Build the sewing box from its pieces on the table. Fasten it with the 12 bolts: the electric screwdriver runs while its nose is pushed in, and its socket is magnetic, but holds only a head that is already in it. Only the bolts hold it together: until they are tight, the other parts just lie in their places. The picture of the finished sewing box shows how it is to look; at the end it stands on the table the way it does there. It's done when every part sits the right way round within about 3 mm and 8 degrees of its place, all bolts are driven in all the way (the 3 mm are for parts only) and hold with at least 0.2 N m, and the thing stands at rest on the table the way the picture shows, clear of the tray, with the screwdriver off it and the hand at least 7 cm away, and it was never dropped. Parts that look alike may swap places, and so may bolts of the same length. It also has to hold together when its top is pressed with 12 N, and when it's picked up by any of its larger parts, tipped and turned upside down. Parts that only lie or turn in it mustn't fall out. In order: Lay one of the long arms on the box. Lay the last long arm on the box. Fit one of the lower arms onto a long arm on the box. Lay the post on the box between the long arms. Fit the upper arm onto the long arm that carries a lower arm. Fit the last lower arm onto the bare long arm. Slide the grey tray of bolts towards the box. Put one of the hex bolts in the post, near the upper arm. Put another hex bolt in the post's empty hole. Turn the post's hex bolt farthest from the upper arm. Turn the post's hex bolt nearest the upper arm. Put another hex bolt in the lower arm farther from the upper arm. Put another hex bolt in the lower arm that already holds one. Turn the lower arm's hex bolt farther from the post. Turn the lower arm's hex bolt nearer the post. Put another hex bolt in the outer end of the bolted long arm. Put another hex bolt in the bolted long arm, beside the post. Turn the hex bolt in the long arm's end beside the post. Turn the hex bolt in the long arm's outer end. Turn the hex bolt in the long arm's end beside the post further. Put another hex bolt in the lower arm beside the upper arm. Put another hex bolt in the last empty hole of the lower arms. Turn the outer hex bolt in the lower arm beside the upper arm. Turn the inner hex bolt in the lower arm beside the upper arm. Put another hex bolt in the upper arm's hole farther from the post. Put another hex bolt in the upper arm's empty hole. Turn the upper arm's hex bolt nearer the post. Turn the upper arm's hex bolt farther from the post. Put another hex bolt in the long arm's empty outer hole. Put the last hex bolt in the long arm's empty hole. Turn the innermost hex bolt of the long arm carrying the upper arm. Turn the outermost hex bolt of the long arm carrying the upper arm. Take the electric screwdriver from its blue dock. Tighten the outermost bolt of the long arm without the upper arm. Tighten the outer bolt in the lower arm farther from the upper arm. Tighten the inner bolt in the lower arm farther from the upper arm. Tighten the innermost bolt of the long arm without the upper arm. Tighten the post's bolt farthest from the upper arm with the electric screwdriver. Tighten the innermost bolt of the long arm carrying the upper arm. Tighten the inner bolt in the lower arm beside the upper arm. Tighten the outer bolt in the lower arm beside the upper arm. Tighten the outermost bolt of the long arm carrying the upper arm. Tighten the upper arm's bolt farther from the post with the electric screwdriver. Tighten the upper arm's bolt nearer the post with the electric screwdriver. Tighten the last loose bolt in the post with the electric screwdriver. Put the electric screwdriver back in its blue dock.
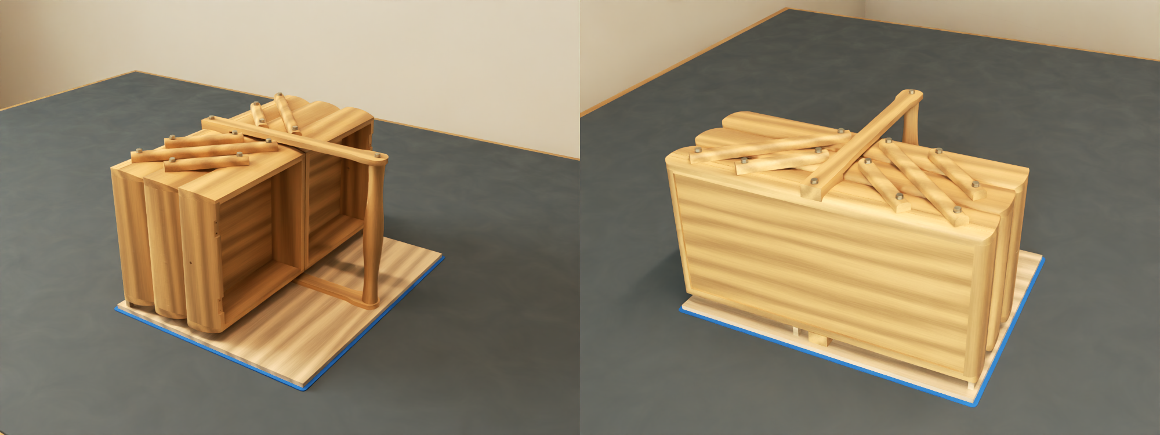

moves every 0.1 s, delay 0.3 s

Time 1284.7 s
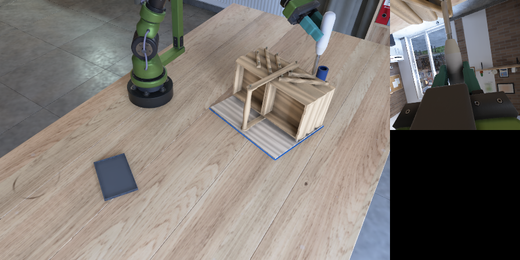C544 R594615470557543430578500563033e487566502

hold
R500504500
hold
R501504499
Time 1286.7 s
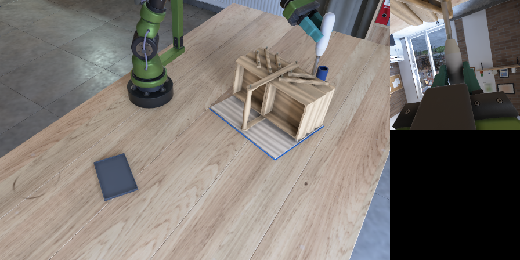C544 R594616470557543430578500563033e488566502

hold
hold
hold
R500504499
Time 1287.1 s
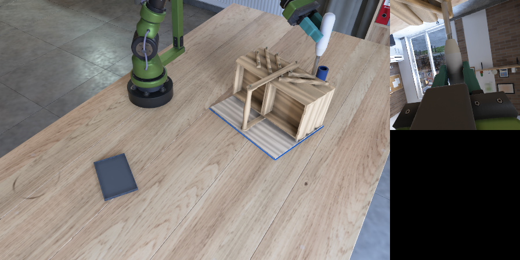C544 R594616470557543430578500563033e488566502

hold
hold
hold
hold
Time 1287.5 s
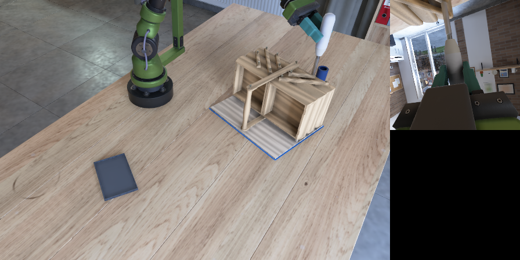C544 R594616470557543430578500563033e488566502

R500504500
hold
hold
hold
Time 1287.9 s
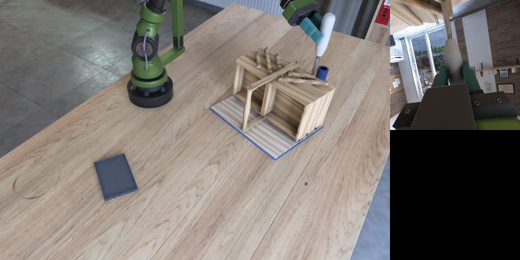C544 R594616470557543430578500563033e488566502

hold
hold
R500504499
hold
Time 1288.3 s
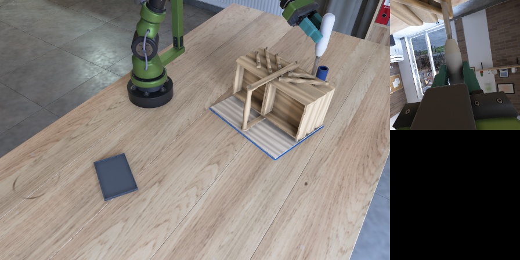C544 R594616470557543430578500563033e488566502

hold
hold
hold
hold
